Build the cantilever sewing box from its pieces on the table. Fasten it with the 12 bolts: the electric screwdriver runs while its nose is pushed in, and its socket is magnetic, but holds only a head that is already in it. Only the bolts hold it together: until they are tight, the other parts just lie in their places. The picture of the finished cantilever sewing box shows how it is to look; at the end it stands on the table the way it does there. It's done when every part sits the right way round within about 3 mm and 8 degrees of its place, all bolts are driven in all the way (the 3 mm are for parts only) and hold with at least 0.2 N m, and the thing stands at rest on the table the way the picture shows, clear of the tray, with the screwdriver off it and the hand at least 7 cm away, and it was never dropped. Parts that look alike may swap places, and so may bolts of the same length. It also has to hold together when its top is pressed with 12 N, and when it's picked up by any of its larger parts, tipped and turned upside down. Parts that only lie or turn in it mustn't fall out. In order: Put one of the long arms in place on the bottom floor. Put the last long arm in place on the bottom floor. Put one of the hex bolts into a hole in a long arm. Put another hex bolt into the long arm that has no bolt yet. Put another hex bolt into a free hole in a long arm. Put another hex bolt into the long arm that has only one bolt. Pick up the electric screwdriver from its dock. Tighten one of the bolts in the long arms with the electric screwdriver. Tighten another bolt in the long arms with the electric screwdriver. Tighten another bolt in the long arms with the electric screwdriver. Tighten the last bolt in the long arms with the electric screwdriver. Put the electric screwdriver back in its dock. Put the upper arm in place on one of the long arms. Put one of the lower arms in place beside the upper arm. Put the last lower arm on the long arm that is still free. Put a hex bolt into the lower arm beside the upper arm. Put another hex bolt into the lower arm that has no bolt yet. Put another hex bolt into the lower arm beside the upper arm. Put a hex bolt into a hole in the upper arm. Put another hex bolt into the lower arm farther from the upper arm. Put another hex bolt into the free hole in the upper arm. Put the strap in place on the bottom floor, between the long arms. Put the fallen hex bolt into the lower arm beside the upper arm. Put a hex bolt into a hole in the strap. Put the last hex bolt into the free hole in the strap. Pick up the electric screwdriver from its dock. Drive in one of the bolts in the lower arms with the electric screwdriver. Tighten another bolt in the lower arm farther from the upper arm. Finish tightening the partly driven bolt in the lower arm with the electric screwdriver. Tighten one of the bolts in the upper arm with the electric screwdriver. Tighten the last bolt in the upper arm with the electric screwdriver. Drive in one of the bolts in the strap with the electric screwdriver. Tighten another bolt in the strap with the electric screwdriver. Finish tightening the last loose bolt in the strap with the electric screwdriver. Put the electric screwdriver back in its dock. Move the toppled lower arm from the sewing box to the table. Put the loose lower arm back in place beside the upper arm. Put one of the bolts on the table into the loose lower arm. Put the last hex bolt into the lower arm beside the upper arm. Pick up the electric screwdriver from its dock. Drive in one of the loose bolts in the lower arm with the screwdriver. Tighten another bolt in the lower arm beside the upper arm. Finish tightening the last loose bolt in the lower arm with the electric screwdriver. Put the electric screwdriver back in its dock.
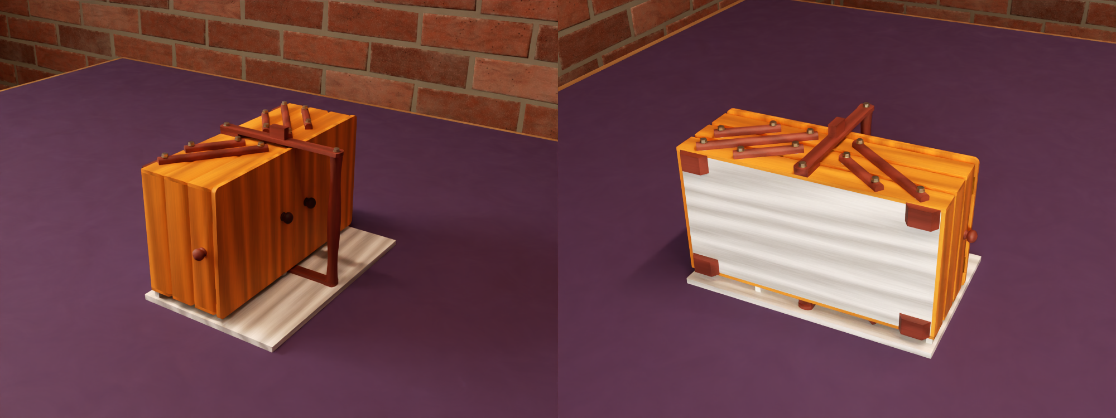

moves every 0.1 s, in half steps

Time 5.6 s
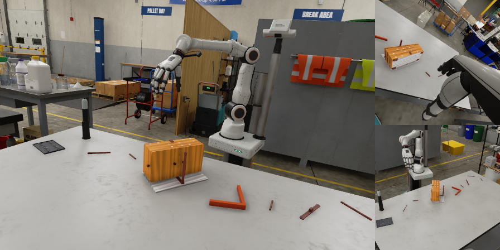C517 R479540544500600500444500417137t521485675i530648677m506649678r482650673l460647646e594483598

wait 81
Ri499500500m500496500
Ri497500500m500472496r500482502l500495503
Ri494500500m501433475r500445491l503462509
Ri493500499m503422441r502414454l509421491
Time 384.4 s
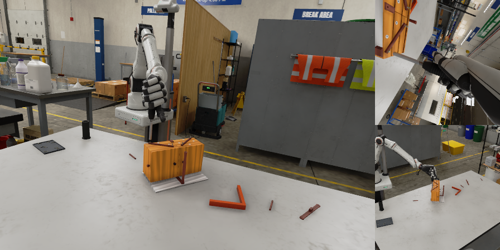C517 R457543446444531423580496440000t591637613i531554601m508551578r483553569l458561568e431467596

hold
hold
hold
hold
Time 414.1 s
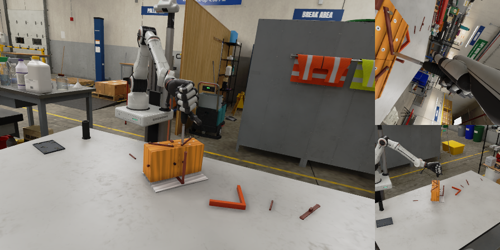C517 R497547447480532408597496477000t591636613i531550589m507551578r483553568l458561568e436470592

hold
hold
R498508501
R498512501
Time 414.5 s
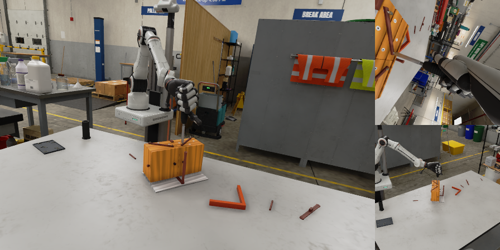C517 R497547447480532408597496477000t591636613i531550589m507551578r483553568l458561568e436470592

R498514499
R498514499
hold
R498510501498500501500
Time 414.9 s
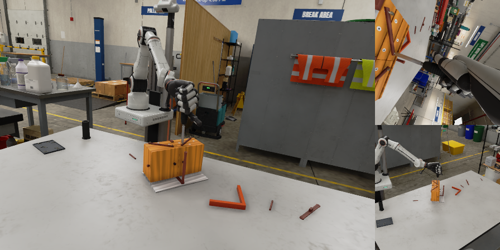C517 R497548447480533408597497477000t591636613i531550589m507551578r483553568l458561568e436471591

hold
R498510501
hold
hold
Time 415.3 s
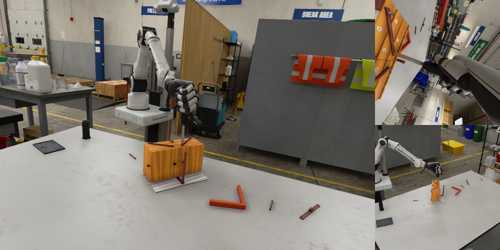C517 R497548446480533408597497477000t591636613i531550589m507551578r483553568l458561568e437471591

hold
R498510501
hold
R495510503
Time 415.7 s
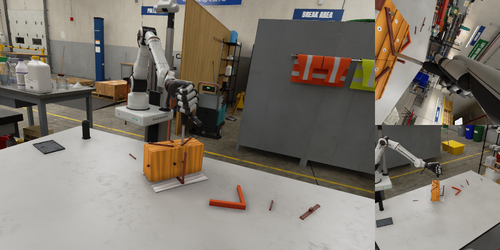C517 R497548446480533408597497477000t591636613i531550589m507551578r483553568l458561568e437471591

R495512503
hold
R498512501
hold
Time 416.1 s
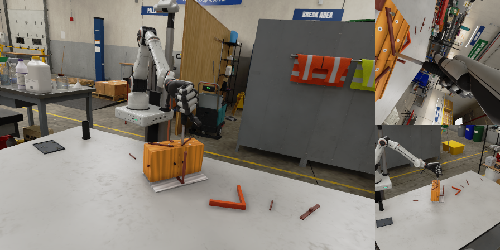C517 R497548446480533408597497477000t591636613i531550589m507551578r483553568l458561568e437471591

hold
hold
hold
hold
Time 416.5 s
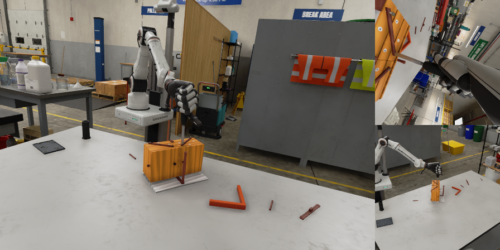C517 R497548446480533408597497477000t591636613i531550589m507551578r483553568l458561568e437471591

hold
hold
R496512501
hold
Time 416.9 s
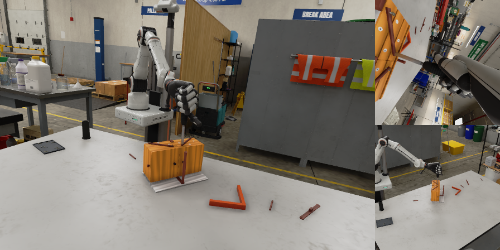C517 R497548446480533408597497477000t591636613i531550589m507551578r483553568l458561568e437471591

hold
R498510501
hold
hold
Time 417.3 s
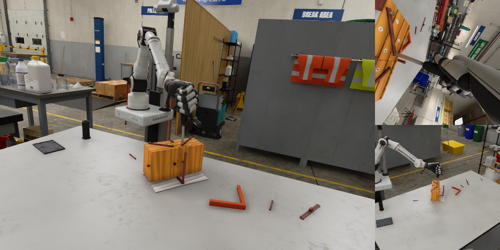C517 R497549446480533408597497477000t591636613i531550589m507551578r483553568l458561568e437471591

R497510503
hold
R498510501
hold
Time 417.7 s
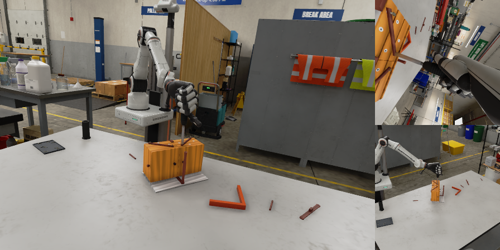C517 R497549446480533408597497477000t591636613i531550589m507551578r483553568l458561568e437471591

hold
R498510501
hold
hold
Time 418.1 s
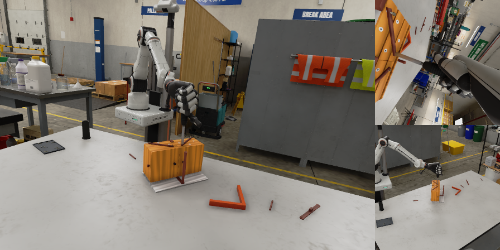C517 R497549446480533408597497478000t591636613i531550589m507551578r483553568l458561568e437471591

R497512503
hold
hold
hold
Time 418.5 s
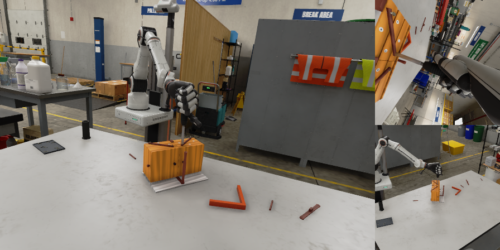C517 R497549446480533408597497477000t591636613i531550589m507551578r483553568l458561568e437471591

hold
hold
hold
hold
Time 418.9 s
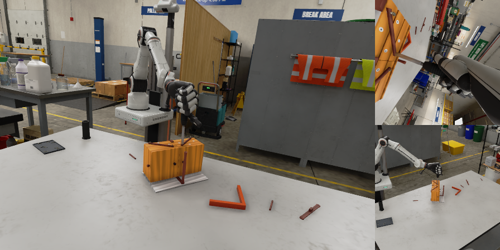C517 R497549446480533408597497477000t591636613i531550589m507551578r483553568l458561568e437471591

hold
hold
hold
R497508503
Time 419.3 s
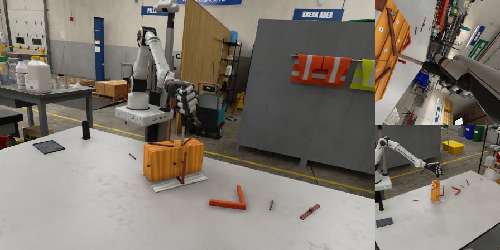C517 R497549446480533408597497477000t591636613i531550589m507551578r483553568l458561568e437471591

R496500507
R497494510
R498496508
hold
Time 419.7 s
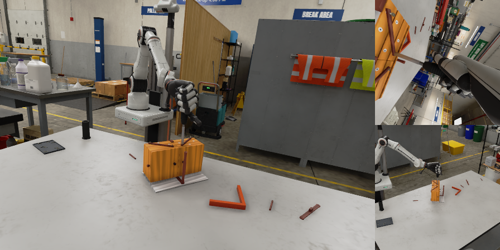C517 R497548447480532408597497477000t591636613i531550590m507551578r483553568l458561568e436470592

hold
hold
hold
R497496503
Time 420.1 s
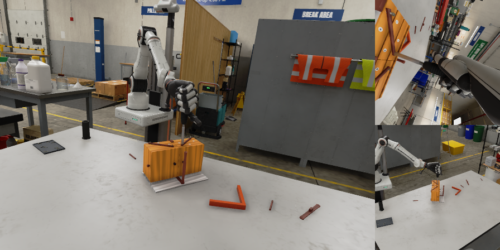C517 R497547447480532407597497477000t591636613i531550590m507551578r483553568l458561568e436470592

R499482504
R499468502
R499468502
hold
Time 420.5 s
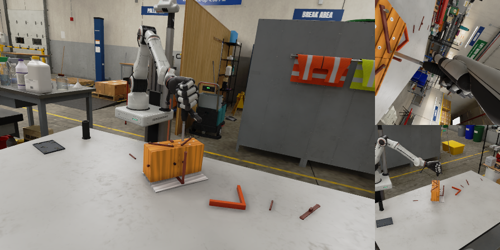C517 R497543447479531407597497477000t591636613i531550589m507551578r483553568l458561568e436469594

hold
hold
hold
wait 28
R503492511
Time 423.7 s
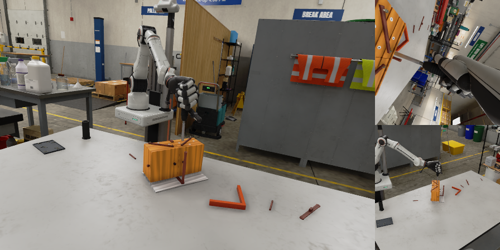C517 R497543448479531407597497477000t591636613i531550589m507551578r483553568l458561568e436469594

R509484523
R513484536504500501500
R519488546
R523496555
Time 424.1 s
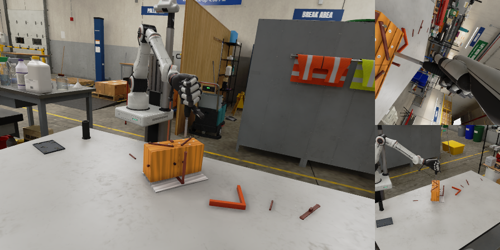C517 R500541454479532408597498478000t591636613i531550589m507551578r483553568l458561568e435467599

R524500560
R521504555
R518504544
R514506535
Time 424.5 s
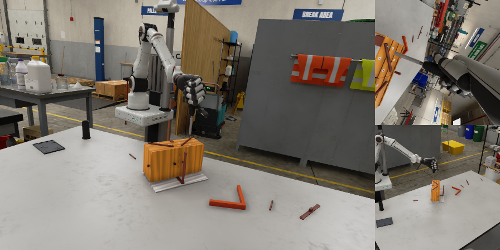C517 R505542466479532408597498478000t591636613i531550589m507551578r483553568l458561568e435464604

R508504527
R504500516
hold
R498498501
hold
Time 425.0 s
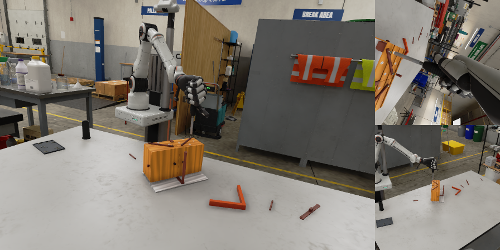C517 R506543469479532408597498477000t591636613i531550589m507551578r483553568l458561568e435464606

hold
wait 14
R497502503
R497506503
R498506501
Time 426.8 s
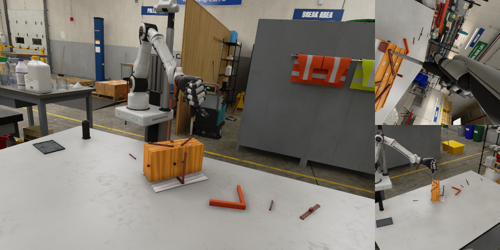C517 R506544469479532408597498477000t591636613i531550589m507551578r483553568l458561568e435464606

R498504501
R498504501
R498504501
R498508499
